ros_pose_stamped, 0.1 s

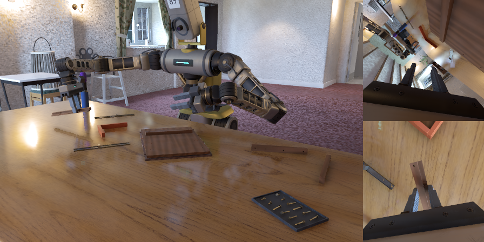R 489 -332 832, -9 17 -98, 94 34 -3, 24. L 416 195 918, 24 -94 -25, 76 34 -56, 38. Base. Camera 1310 906 1151, -77 -59 -26, -61 79 0
right_pose: {position: {x: 0.4887, y: -0.3316, z: 0.8317}, orientation: {x: -0.572, y: -0.815, z: -0.044, w: 0.087}}
right_gripper: {position: 0.0241}
left_pose: {position: {x: 0.4159, y: 0.1947, z: 0.9179}, orientation: {x: 0.275, y: 0.740, z: -0.506, w: 0.348}}
left_gripper: {position: 0.0380}
base: {forward: 0.0000, left: 0.0000, turn_left: 0.000}

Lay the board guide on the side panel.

right_pose: {position: {x: 0.4781, y: -0.2833, z: 0.8464}, orientation: {x: -0.454, y: -0.879, z: -0.082, w: 0.122}}
right_gripper: {position: 0.0141}
left_pose: {position: {x: 0.4183, y: 0.1775, z: 0.9258}, orientation: {x: 0.380, y: 0.718, z: -0.421, w: 0.403}}
base: {forward: 0.0000, left: -0.0001, turn_left: 0.000}
